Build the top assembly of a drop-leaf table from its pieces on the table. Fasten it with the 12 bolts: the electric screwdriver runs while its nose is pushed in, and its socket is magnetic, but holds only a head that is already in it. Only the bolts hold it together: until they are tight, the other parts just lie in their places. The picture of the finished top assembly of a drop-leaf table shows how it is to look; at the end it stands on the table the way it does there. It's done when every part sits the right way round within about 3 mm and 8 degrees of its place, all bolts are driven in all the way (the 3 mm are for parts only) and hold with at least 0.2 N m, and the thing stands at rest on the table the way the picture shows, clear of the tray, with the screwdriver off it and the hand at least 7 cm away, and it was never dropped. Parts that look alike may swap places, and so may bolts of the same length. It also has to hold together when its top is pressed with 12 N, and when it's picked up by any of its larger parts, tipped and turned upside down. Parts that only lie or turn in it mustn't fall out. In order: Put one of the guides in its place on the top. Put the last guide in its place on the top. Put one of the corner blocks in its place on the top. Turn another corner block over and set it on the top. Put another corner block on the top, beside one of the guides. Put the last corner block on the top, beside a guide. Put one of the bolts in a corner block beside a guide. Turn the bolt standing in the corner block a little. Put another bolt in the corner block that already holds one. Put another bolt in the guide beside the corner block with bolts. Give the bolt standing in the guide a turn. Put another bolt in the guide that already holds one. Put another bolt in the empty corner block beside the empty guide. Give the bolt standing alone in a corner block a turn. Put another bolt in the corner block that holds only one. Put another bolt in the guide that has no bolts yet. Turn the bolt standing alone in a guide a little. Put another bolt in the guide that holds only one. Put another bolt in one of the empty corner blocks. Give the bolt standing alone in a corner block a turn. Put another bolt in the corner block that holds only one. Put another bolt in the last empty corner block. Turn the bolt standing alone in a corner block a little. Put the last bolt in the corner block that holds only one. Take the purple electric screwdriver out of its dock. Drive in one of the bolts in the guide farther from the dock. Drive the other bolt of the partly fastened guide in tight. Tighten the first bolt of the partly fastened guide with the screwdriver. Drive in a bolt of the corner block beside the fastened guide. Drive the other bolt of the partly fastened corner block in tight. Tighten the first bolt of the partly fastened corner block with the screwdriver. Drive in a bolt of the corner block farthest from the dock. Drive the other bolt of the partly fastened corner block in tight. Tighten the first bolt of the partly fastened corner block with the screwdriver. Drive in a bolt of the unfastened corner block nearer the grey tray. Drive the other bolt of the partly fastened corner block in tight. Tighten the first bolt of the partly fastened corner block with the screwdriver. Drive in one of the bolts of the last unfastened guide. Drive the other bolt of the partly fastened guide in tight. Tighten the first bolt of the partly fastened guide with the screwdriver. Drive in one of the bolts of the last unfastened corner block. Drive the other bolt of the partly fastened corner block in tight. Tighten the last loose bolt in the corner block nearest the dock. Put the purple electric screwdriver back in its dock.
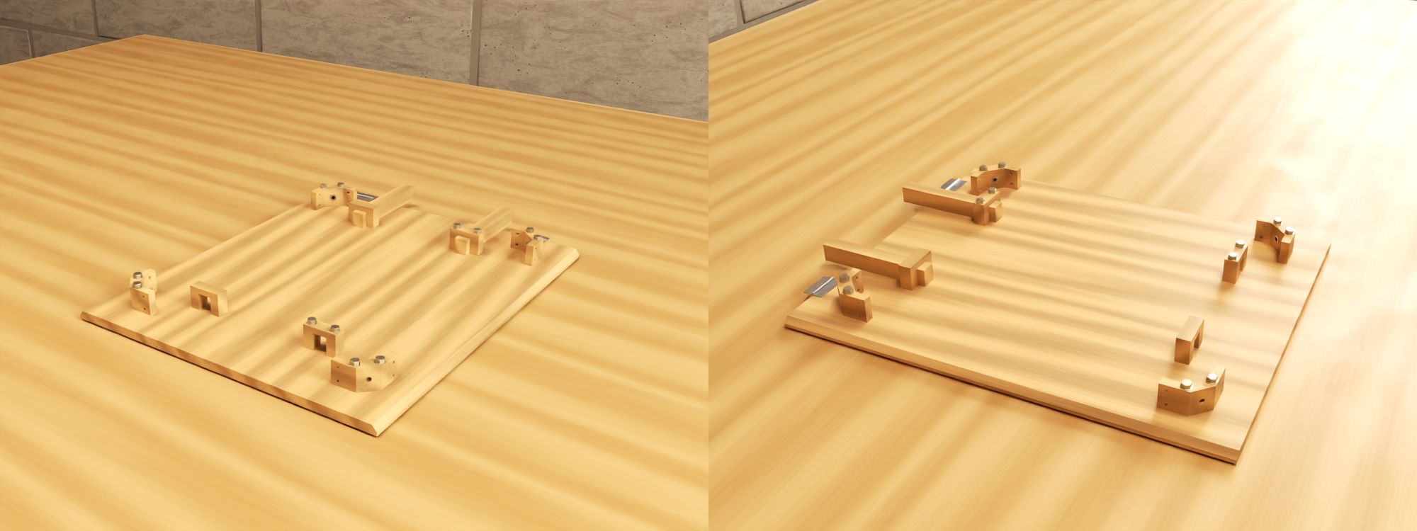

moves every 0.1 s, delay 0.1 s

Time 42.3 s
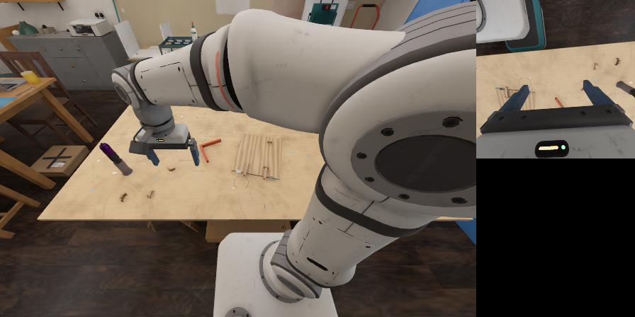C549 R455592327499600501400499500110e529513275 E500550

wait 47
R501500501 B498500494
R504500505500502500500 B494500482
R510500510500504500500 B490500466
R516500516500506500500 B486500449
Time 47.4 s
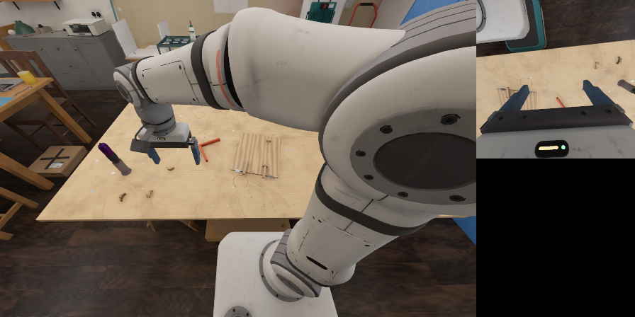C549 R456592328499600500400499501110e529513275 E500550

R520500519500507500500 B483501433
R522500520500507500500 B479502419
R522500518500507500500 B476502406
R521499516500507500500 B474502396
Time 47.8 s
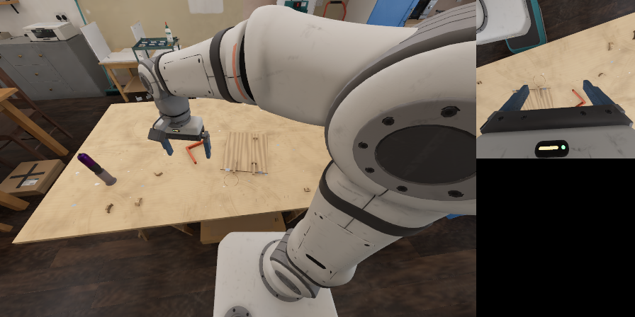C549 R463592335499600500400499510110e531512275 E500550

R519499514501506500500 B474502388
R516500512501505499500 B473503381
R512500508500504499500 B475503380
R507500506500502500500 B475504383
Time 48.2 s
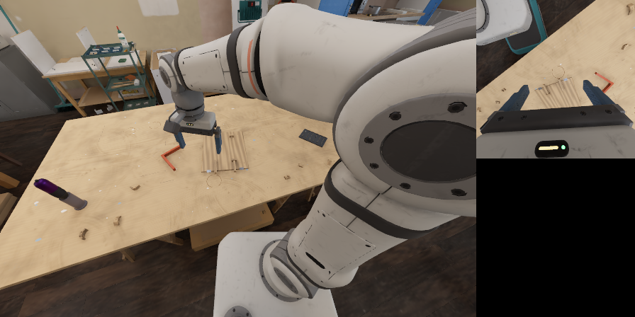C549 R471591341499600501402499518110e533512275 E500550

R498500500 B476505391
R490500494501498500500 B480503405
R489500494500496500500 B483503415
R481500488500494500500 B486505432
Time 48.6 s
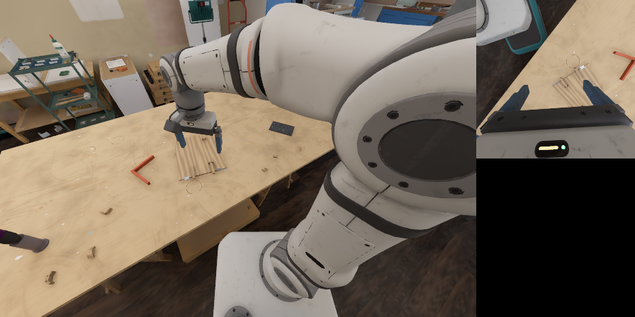C549 R471592342499600501402499519110e532512275 E500550

R475500481500493500500 B492502452
R479500483500492500500 B497503468
R475501478500492500500 B498504485
R473500475500492500500 B496504502
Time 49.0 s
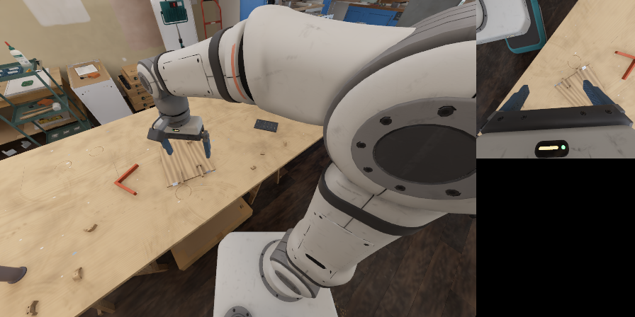C549 R461591334499600501400499508110e530512275 E500550

R477500477499492500500 B490503521
R476499474500491500500 B485503542
R475500469500490500500 B481502566
R475500467500490501500 B477501586
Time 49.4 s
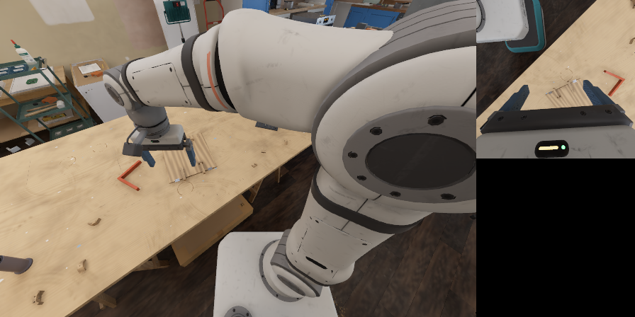C549 R452592324500600501400500496110e528513277 E500550

R476500467500490501500 B473501603
R478500470500491500500 B471500615
R483499474500492500500 B470499626
R487500479499493500500 B471498632
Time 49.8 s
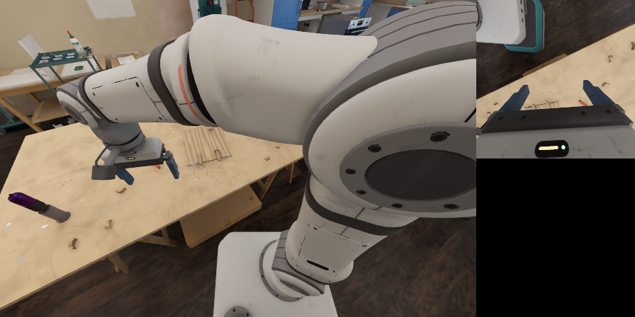C549 R442591312499600501401500483110e526513277 E500550

R493500485 B472497632
R500500493500498501500 B474496624
R504500503500500501500 B478496616
R510501513500503500500 B479493597
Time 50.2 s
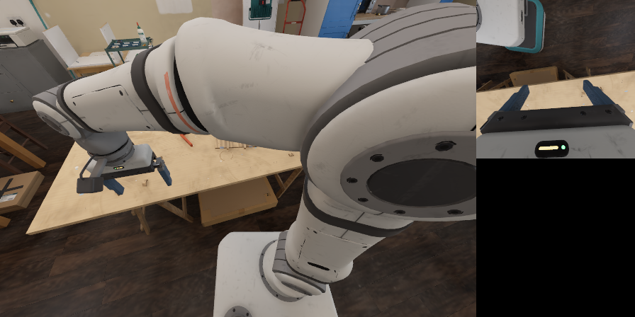C549 R440591307499600501402499478110e524513275 E500550

R519499521500506500500 B482492576
R522499527500508500500 B489493557
R523501533499509500500 B494491535
R527500531500510500500 B501490521
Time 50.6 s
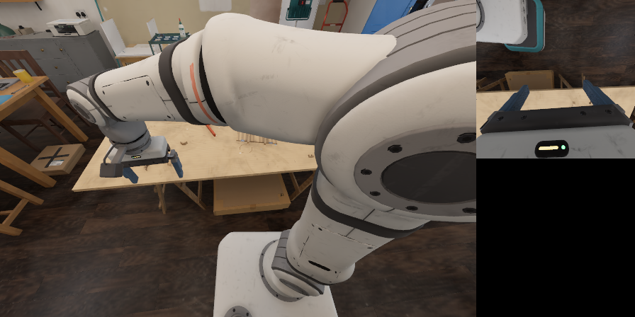C549 R447592315499600500401499486110e528513274 E500550

R524500524500508500500 B511490519
R513501516500505500500 B522490525
R504500505500501500500 B532491535
R496499494500498499500 B541492546
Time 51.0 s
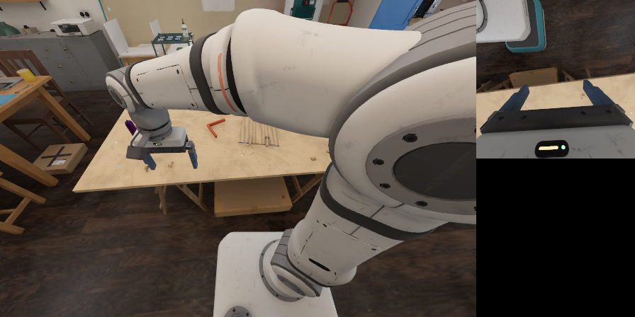C549 R454592323499600500400499495110e530512274 E500550

R490500489500496499500 B549494557
R488501487500495500500 B554496565
R490501487500496500500 B556497570
R491500489500497500500 B556499572
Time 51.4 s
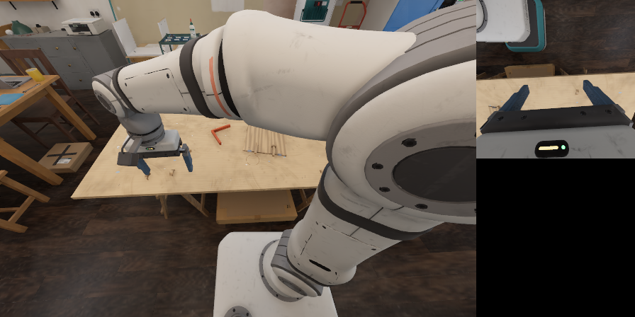C549 R451592319499600500400499490110e530512271 E500550

R492500494500498500500 B553500569
R495500499 B547501564
R499499502500501500500 B540502555
R501500507500503500500 B531502547
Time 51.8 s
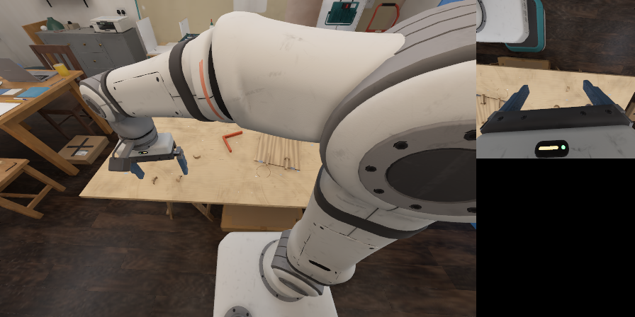C549 R448591317499600501401499488110e528513272 E500550

R503501511500504500500 B520503537
R507499511500504500500
R508499513500505500500
R508500514500505500500
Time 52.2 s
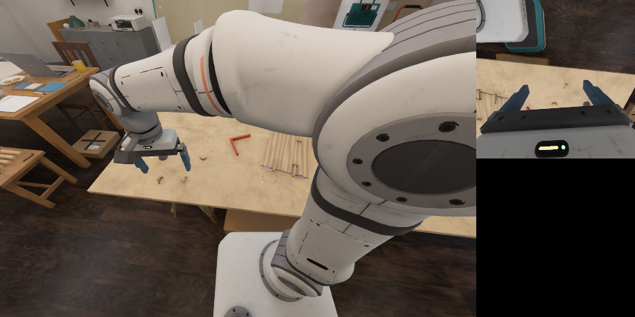C549 R450591321499600500400499493110e528513275 E500550

R507500512500504500500
R506500508
R504500505501502500500
R502500503
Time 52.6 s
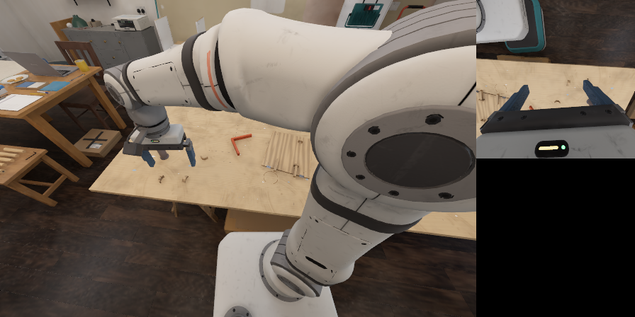C549 R453592326499600500400499498110e528513276 E500550

hold
hold
R501500500
R500500500 B500500500
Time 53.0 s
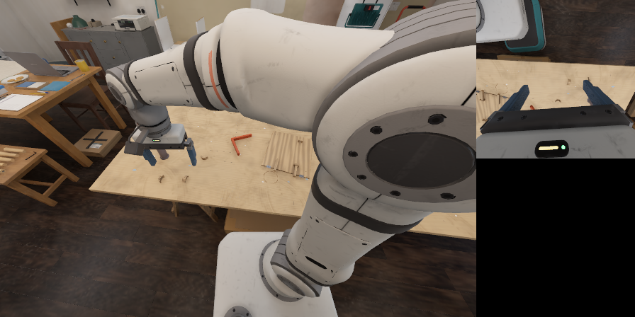C549 R453592326499600501400499499110e528513276 E500550

E497499
E482497
E459494
E441492
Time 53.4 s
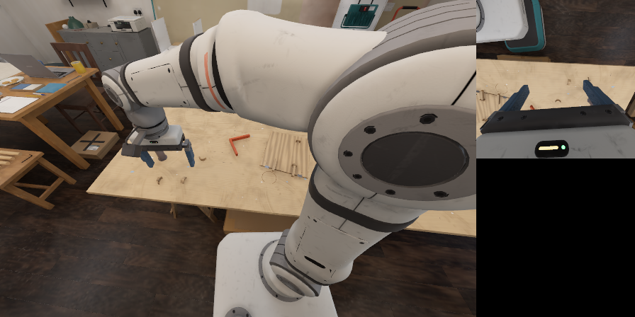C549 R452592326499600501400499498110e527513276 E499550

E444492
hold
hold
hold
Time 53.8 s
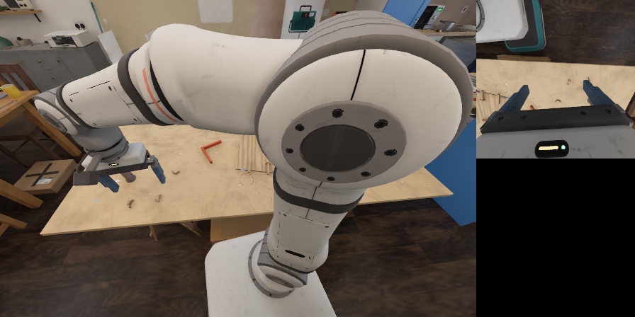C547 R433592312499600501403499476110e517513280 E486548

hold
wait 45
R500498500
R501490501
R504482503501500500460
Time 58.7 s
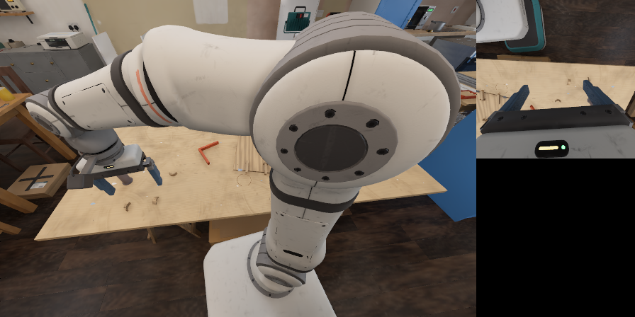C547 R432592311499600501403499474110e517513281 E486548

R516484514502501500460
R530493526504501500460
R540505535506502501500
R543513536507502501460
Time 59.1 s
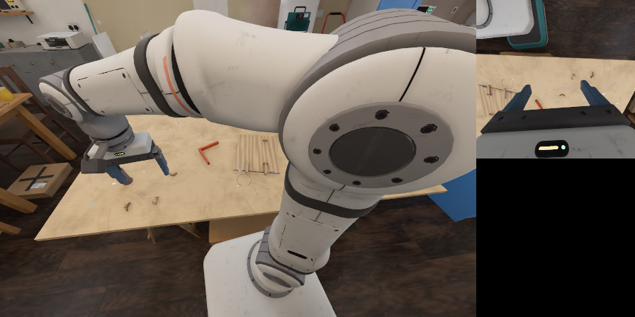C547 R438587317499600503403500475100e522513279 E486548

R545517534506502500460
R546518533506501500460
R547518532507501500464
R548517530507502500500
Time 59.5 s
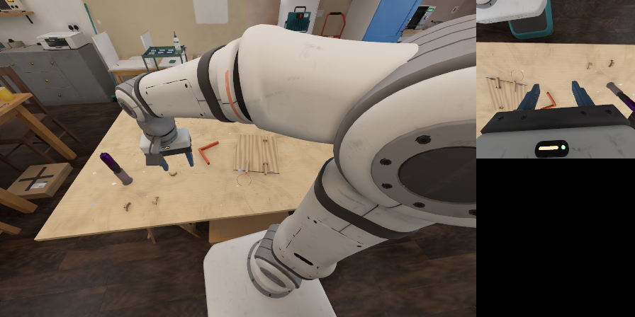C547 R456593331498599511403500478064e531513274 E486548

R549517528506502500500
R550517526506502500500
R551516524507502500500
R552516523507502500500
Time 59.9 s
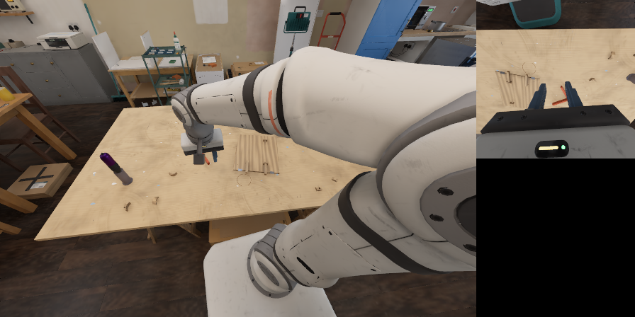C547 R478601343497598521402501481037e537513267 E486548

R553516521506501500500
R554516520506501500500
R554515518506502500500
R555515517507502501500
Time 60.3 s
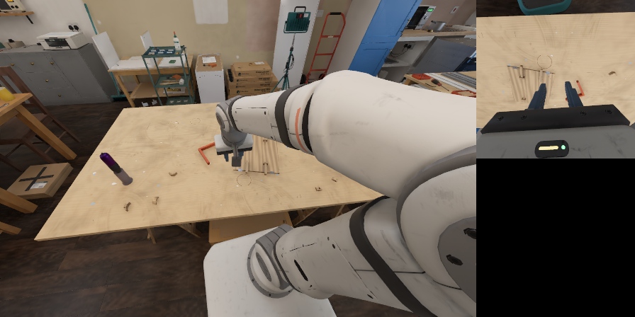C547 R499607352497596529402502482037e537514259 E486548

R555515514506502501500
R556516512506502500500
R556516510506502500500
R556516508506502500500
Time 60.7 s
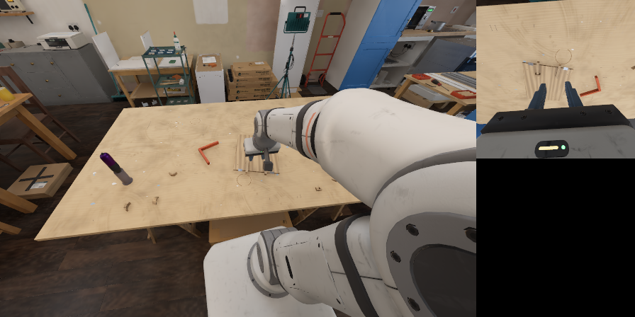C547 R522614358496593537401501485037e531515255 E486548

R556516506506502500500
R557516505506502500500
R557516503506502500500
R557517501506502500500
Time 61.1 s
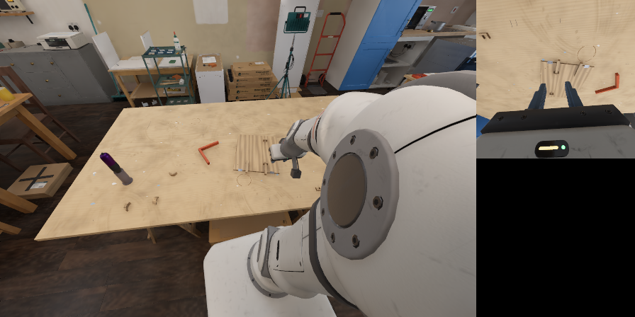C547 R541619360495590543401501487037e525514261 E486548

R557517499506502500500
R557517498506502500500
R557517496506502500500
R557516494506502500500
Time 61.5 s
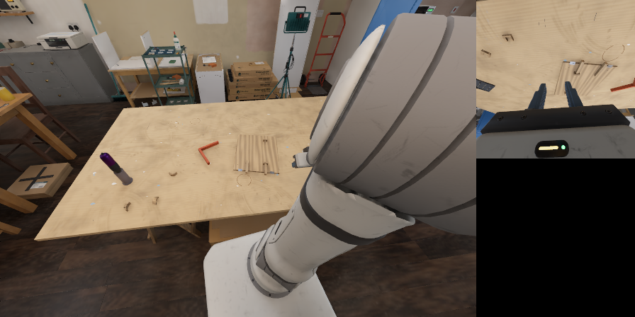C547 R567627359495585552401501490037e527513274 E486548

R556517491506502501500
R554518490506502501500
R548524490505501501500
R538529492504501500500
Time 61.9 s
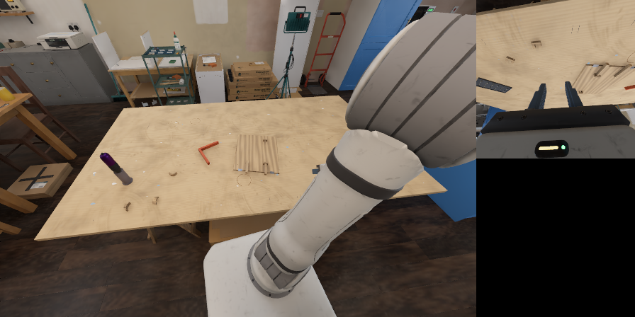C547 R586633356495581558400500492037e541514286 E486548

R525535494503501500500
R514535497
R507531498
R502525500
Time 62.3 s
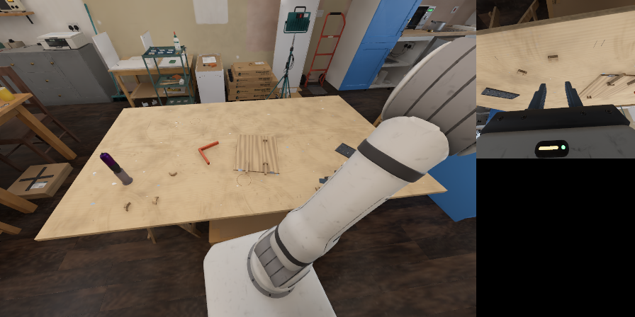C547 R598647353495579562400500492037e559519294 E486548

R500514500
R499505500
hold
R500500500
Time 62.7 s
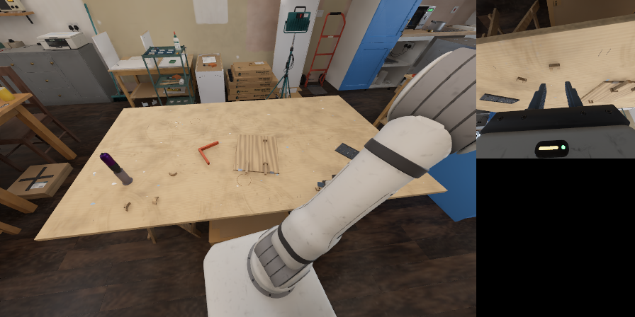C547 R598653353495579561400500493037e565522298 E486548

hold
hold
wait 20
R500505500501500500500
R500511501
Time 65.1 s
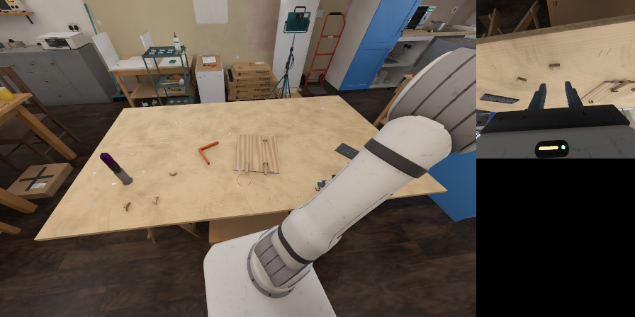C547 R599653353495579561400500493037e566522298 E486548

R500518502
R499521502
R499520502501499500500
R500516501
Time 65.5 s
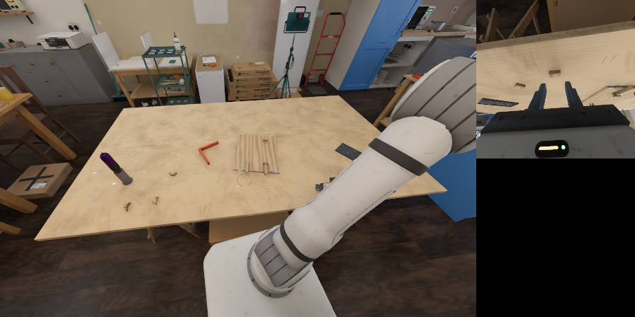C547 R599658354495578562400500493037e572526301 E486548

R501512501
R500511500
R500507500
hold
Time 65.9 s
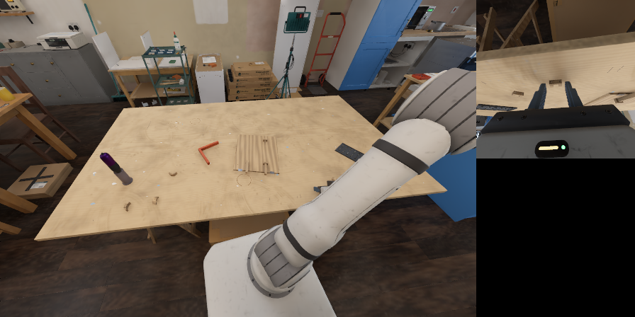C547 R598665354495578563400500492037e577530304 E486548

R500500500
R500500500500500500479
hold
hold
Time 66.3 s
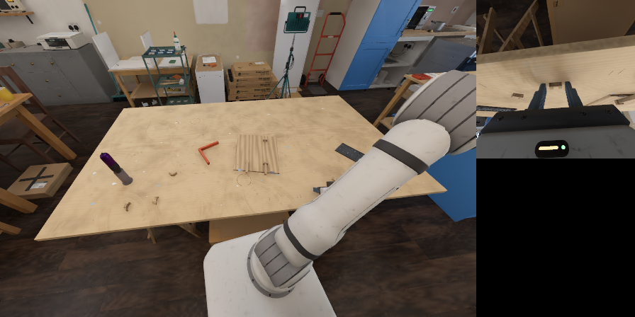C547 R598665354495578563400500492037e578530305 E486548

hold
hold
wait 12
R500494500
R499485501500500501500
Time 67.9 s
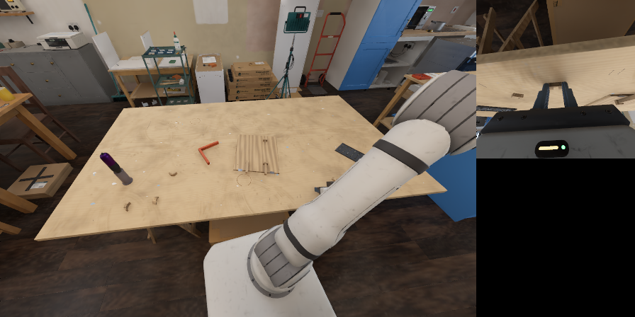C547 R598665354495578563400500492025e578530305 E486548

R494479504501500504500
R487477508501500508500
R475483514501499516500
R463489520501498523500
